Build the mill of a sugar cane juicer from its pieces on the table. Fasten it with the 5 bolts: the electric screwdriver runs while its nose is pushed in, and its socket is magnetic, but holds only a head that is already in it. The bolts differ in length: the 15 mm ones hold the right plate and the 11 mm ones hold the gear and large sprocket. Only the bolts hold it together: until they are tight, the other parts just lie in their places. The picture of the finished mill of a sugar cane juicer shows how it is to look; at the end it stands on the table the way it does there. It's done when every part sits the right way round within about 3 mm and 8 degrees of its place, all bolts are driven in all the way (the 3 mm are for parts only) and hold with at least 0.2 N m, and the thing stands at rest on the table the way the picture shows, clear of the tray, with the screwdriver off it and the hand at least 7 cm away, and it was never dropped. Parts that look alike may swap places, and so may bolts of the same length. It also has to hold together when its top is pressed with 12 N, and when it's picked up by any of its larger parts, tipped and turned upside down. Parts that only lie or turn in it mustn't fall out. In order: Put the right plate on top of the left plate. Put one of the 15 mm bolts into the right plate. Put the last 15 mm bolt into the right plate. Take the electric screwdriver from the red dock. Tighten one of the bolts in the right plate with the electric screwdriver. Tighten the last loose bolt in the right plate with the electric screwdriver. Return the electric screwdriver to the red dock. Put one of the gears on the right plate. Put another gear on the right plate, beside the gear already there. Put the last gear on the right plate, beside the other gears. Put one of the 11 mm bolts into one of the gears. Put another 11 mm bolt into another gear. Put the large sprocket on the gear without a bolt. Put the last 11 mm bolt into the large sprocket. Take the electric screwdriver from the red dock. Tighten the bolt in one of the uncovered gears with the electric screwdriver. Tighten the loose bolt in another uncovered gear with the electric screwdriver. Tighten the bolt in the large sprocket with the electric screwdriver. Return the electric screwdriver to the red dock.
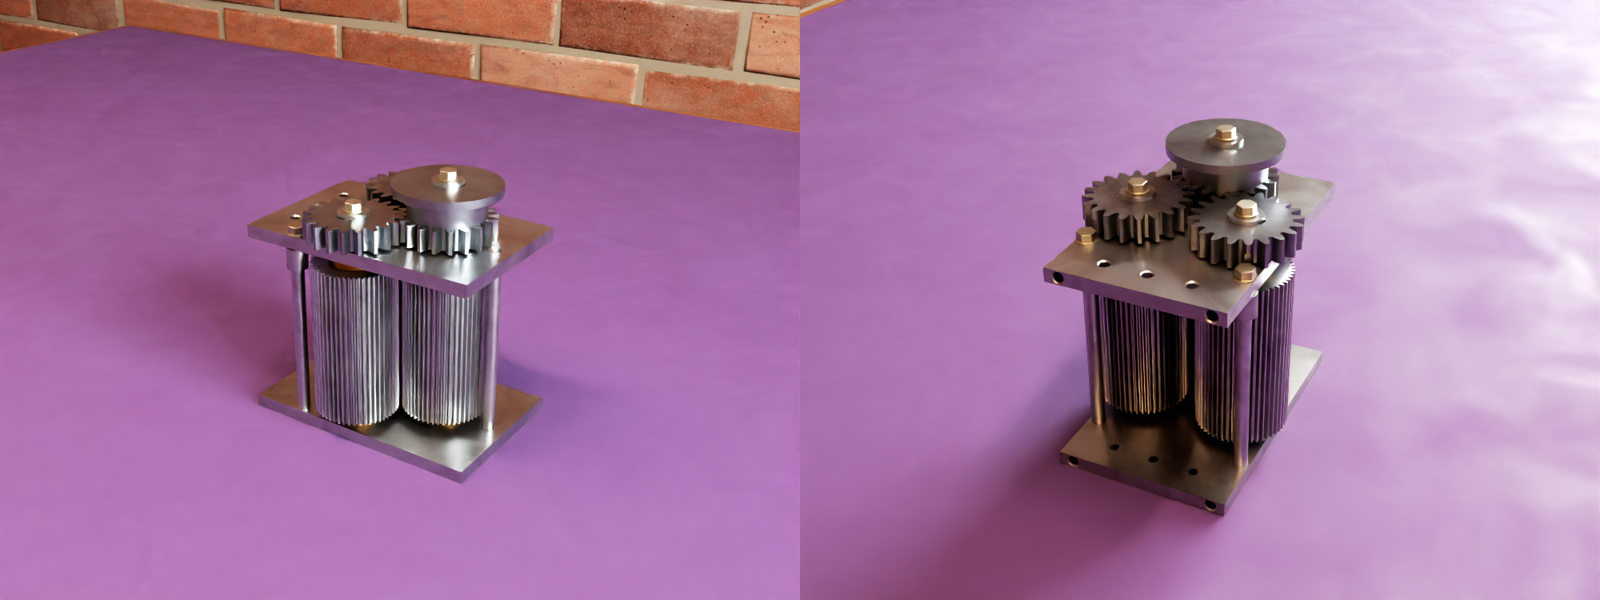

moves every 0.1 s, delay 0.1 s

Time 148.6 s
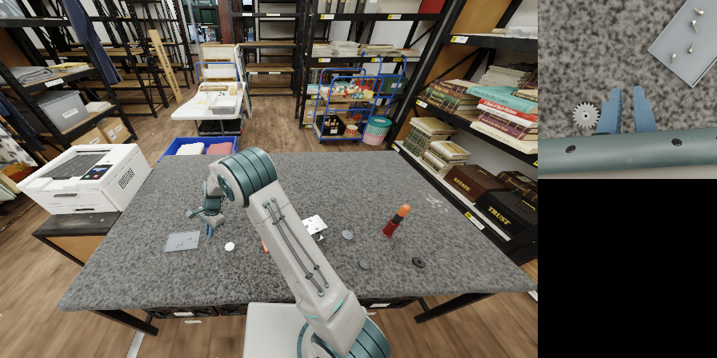C541 R433674357480595478421497561012e486560319

R448507498511484493500
R450509497511485494500
R454511496511486494500
R461513497509488495500
R472519498507491497500
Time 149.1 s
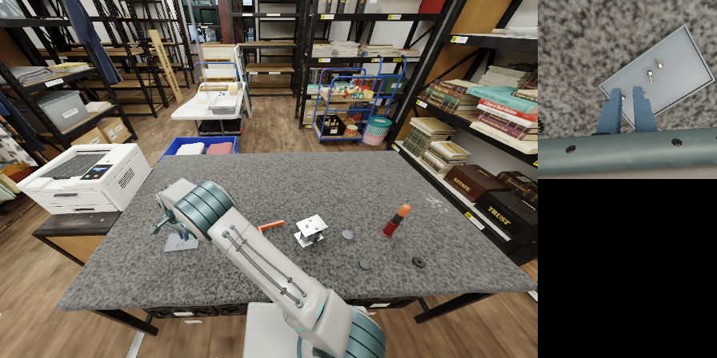C541 R407678356497600493407500537012e466575310

R483524499504495499500
R494523500502498500500
R500517501
hold
R501502500
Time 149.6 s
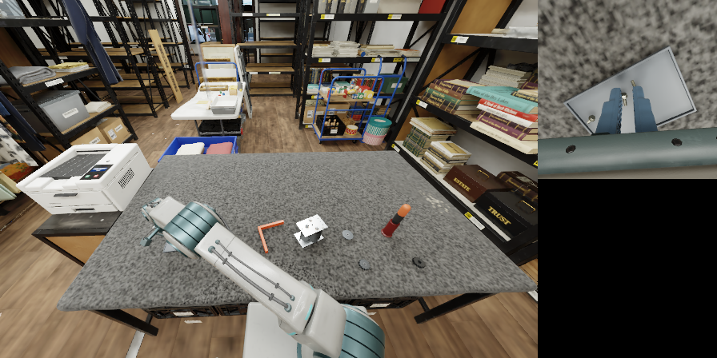C541 R399688355501600499404501528012e459587308

hold
hold
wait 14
R502502500500498500500
R504505501501496500500
R505508501
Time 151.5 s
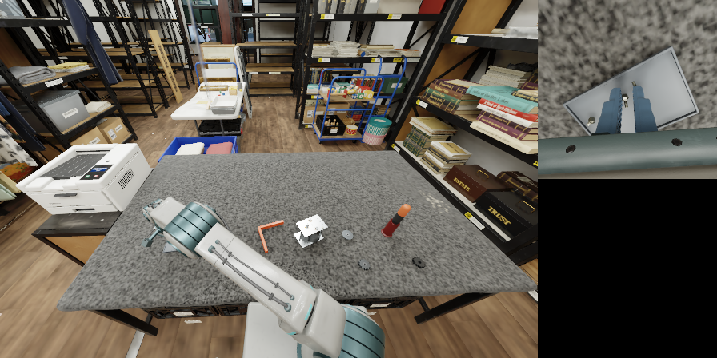C541 R399689355500600499404501528012e459587309

R503508500500498500500
R502508500
R501506500
R502504500
R502503499
